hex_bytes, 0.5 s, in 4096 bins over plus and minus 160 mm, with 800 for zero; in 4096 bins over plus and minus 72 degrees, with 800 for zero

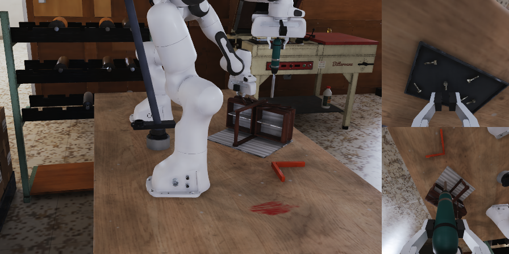R 335 223 1542, 0 100 0, -100 0 4, 30. L 316 645 2307, -1 100 0, 62 0 -79, 10. Camera 674, 1 34 94, 100 -3 0

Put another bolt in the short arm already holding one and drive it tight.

800800800800800800FEE7F880185A800800800DFB
